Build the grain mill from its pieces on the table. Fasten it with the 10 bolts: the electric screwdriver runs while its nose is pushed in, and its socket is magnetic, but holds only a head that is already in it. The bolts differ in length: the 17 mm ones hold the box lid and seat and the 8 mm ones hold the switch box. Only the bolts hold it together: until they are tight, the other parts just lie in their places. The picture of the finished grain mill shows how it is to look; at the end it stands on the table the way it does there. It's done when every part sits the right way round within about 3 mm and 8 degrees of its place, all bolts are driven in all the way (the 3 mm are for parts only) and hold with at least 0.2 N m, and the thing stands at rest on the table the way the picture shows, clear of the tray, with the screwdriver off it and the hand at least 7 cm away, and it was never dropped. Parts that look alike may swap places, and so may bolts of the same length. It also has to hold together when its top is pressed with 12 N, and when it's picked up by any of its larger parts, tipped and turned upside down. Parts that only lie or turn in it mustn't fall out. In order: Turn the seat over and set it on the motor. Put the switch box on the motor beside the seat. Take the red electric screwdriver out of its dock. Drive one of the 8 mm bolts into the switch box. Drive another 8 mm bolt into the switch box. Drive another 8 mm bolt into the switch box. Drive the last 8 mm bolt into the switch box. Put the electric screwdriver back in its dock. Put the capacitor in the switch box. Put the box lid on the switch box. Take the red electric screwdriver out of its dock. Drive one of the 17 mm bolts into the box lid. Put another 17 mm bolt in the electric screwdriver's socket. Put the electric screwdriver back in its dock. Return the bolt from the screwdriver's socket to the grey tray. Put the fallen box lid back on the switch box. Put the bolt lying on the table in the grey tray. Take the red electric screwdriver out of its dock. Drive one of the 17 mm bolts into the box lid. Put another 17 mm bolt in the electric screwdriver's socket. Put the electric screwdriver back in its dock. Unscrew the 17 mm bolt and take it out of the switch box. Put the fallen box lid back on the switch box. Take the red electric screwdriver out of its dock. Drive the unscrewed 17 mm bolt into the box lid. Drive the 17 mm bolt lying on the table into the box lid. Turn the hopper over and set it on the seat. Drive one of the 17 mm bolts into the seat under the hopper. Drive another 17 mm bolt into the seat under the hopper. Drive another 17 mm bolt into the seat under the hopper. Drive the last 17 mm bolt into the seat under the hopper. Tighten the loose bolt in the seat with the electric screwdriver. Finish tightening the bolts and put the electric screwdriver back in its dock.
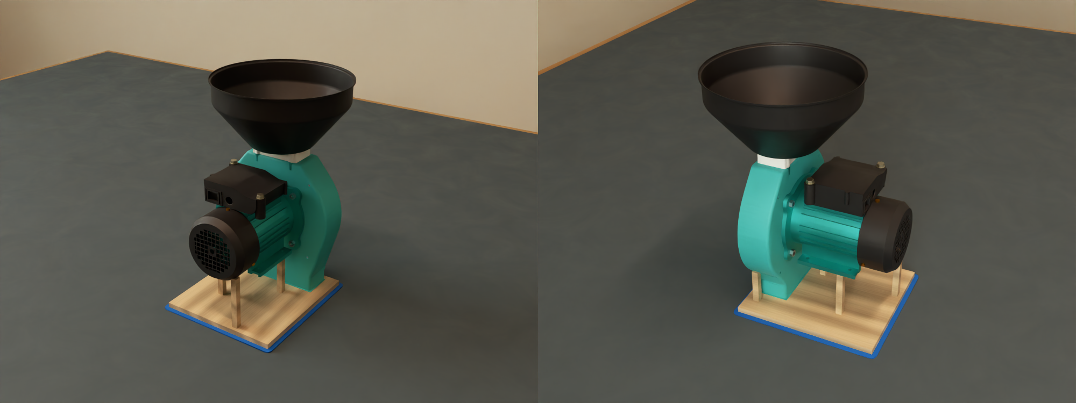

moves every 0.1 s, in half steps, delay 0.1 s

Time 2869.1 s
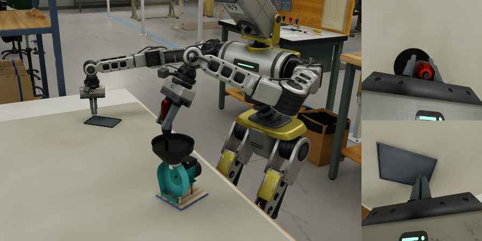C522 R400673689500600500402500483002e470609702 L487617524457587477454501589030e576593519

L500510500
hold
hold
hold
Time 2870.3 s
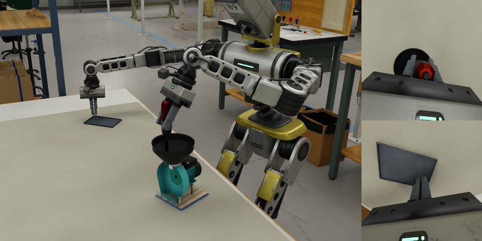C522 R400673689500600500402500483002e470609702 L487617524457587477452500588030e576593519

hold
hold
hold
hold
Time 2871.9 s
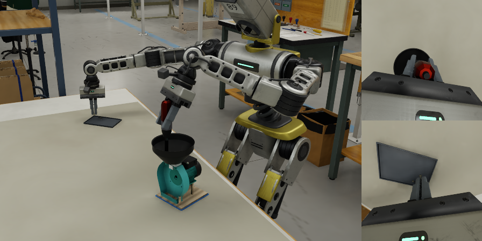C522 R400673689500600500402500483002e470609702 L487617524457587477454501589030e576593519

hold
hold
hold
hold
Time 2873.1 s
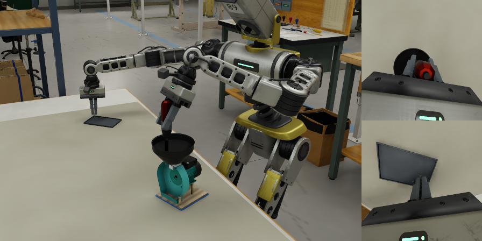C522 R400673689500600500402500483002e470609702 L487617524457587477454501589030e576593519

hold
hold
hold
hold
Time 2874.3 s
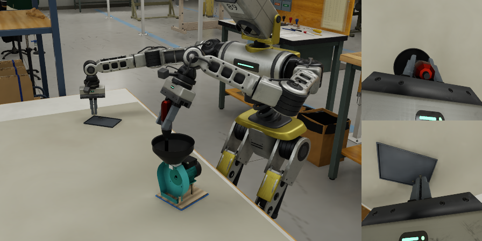C522 R400673689500600500402500483002e470609702 L487617524457587477454501589030e576593519

hold
hold
hold
hold
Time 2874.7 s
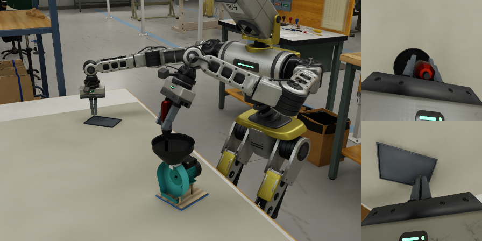C522 R400673689500600500402500483002e470609702 L487617524457587477454501589030e576593519

hold
hold
hold
hold
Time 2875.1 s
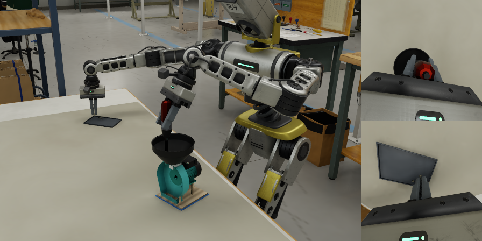C522 R400673689500600500402500483002e470609702 L487617524457587477454501589030e576593519

hold
hold
hold
hold
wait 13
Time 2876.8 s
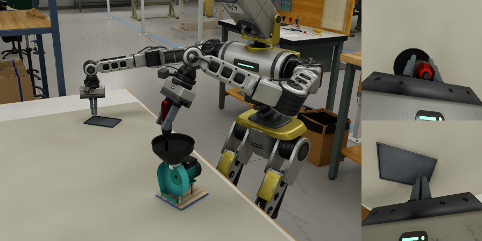C522 R400673689500600500402500483002e470609702 L487617524457587477454501589030e576593519

hold
hold
hold
hold
hold
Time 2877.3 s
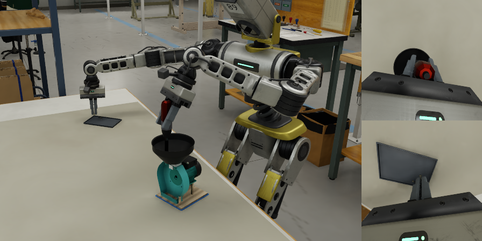C522 R400673689500600500402500483002e470609702 L487617524457587477454501589030e576593519

hold
hold
hold
hold
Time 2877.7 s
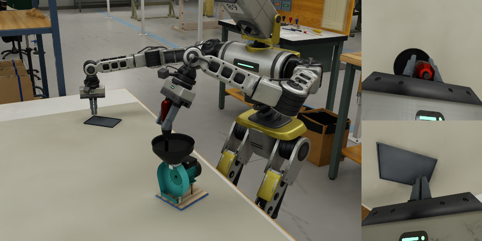C522 R400673689500600500402500483002e470609702 L487617524457587477454501589030e576593519

hold
hold
hold
hold
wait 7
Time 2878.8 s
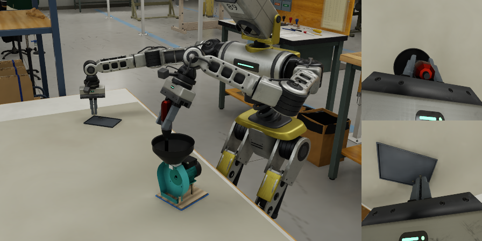C522 R400673689500600500402500483002e470609702 L487617524457587477454501589030e576593519

hold
R502500496498500498500
R507498487496500496500 L500506500
R515494472494498497500 L500500500
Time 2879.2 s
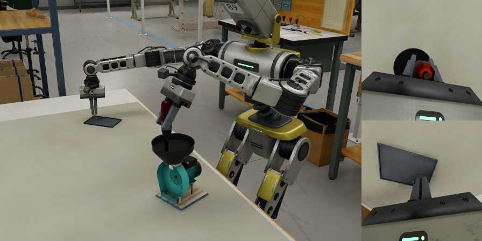C522 R401673689501600499402501483002e470609702 L487617524457587477454501589030e576593519

R526490451489496493500 L500490500
R534486434485494490500e503490510 L500478500
R543482418480494488500 L500458500
R550478414476494487500 L500442502
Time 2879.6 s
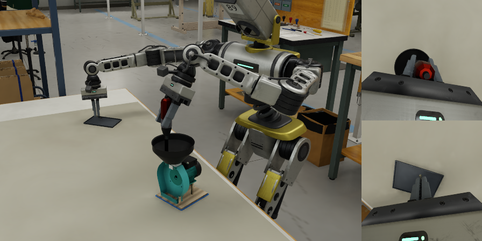C522 R408670674508599488403505478002e471608705 L487613524458588478454500589030e575591519

R552480409476492487500 L498438502
R550480410476492487500 L495440507e487462512
R550478410476494487500 L486448520
R550478412476494487500 L478462537
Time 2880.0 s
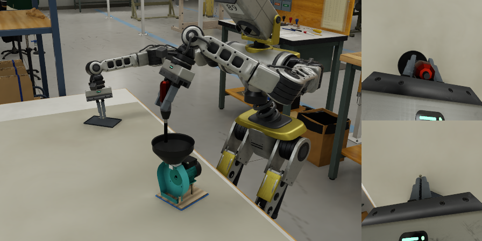C522 R420665654519594471405510472002e472608705 L486600526458588478454500589030e572583522

R548480412474492487500 L470478550
R548480410475494489500 L465486559
R548478410477494489500 L461490563
R548476412477494489500 L463496563
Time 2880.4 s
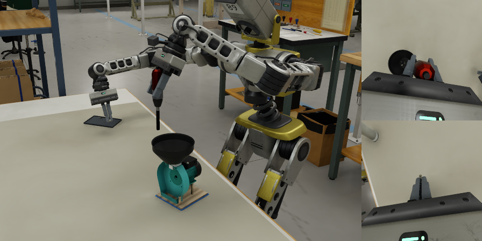C522 R430660634529585456407513465002e471611703 L478596538458588477454500589030e563580530

R548478414475494489500 L468502554
R550478414475494489500 L475508543e477494523
R550476414475494489500 L483514530
R548476412475496491500 L492518517
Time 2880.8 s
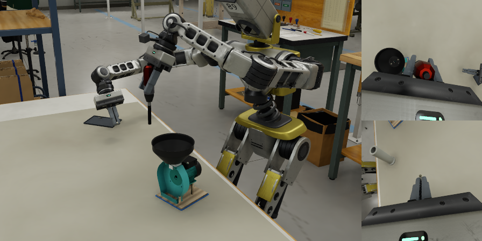C522 R441655614538573443410513458002e470615698 L472598548458588477453501589030e557579535

R548478412475496491500 L497516506
R548476412475496491500 L500510502
R548476412475496491500
R548476412475496491500
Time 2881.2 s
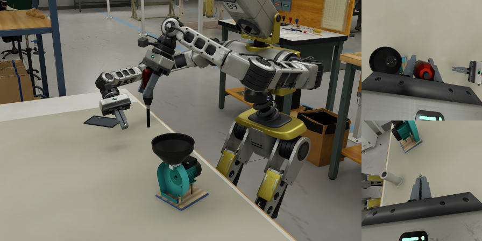C522 R452650594544558431413511453002e469621691 L472601549457588477454500589030e556580535

R548476412475496491500
R548474414475496491500
R546474414473498491500
R546476414473498493500e504530449
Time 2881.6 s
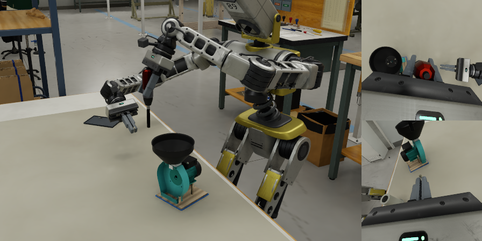C522 R463644575550540423415507448002e470629680 L472601549458588477454500589030e556580535

R546476416475498493500
R545476420475498491500 L500498500
R540478429477500493500 L500498500
R533482442481500494500
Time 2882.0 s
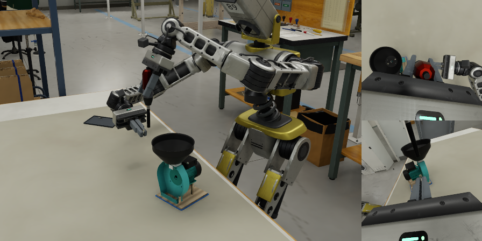C522 R473639557553522418416502446002e472636668 L472601549458588477454500589030e556581535

R521488459488500497500
R511494477494500499500
hold
hold
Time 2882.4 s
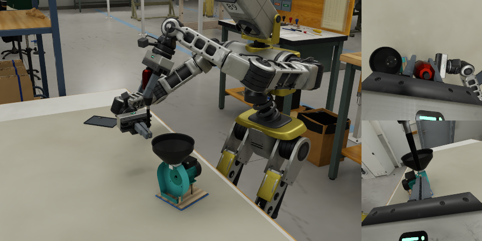C522 R476637551553516417416500446002e474638663 L472601549458588477454500589030e556581535

hold
R500500500
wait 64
L500500500
L500506500
L502512502
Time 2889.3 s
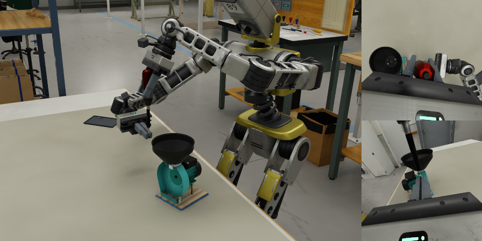C522 R476637551553516417416500446002e474638662 L472601549458588477454500589030e556581535

L502516502
L500516500
R500498500 L500514500
R500498500496500498500 L500512500
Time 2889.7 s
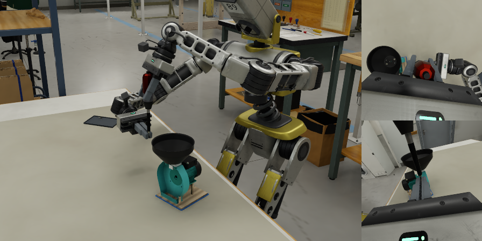C522 R476638551553516417416500446003e474638662 L472605549457588477454500589030e557583534

R502496498487500491500 L502510500
R502494498480500486500 L500506500
R502494498478500486500 L500508502
R500494500480500488500 L500510502
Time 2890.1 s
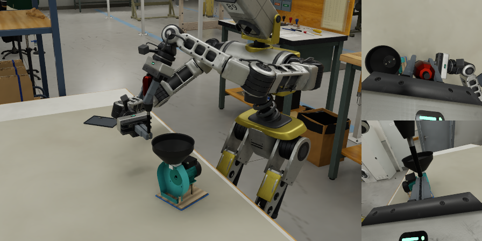C522 R476638550554505416416500446002e478643661 L472606549457588477453500589030e557584534

L500512502
hold
hold
L500504500
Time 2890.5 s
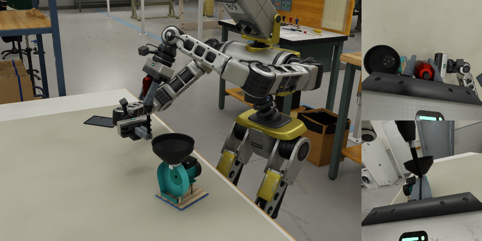C522 R476638550554498416416500446003e480644660 L472607549457588477453500588030e557584534

L500498500
L500494500
R500496500 L498496500
hold
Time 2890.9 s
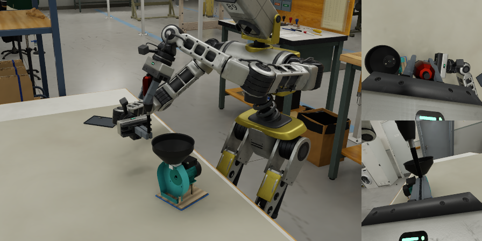C522 R476637550554497416416500446002e479644660 L472606549458588477453500589030e557584534

hold
hold
hold
hold
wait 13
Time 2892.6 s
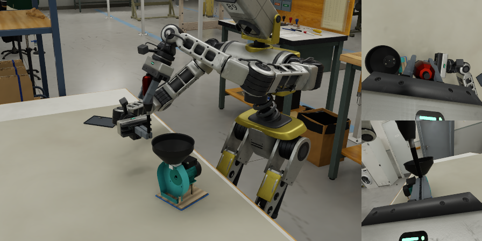C522 R476637550554497416416500446002e480644660 L472606549458588477454501589030e556584535

hold
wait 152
R502498500498500500507
R502500500
R500500500
